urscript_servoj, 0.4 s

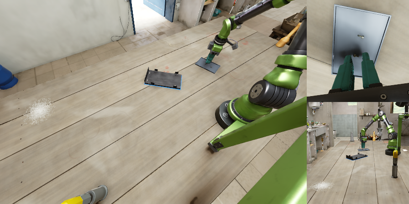R joints 53 32 29 109 -31 49 -66, 359 -196 42, 5 4 -100, -61 80 0, 19. Camera 37 463 531, 43 -28 -85, -55 -84 0
servoj([0.9278, 0.5662, 0.4974, 1.8991, -0.5349, 0.8547, -1.1454])
rq_move(204)

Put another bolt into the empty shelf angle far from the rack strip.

servoj([0.9754, 0.5753, 0.4627, 1.8420, -0.2952, 0.9337, -1.8988])
rq_move(218)
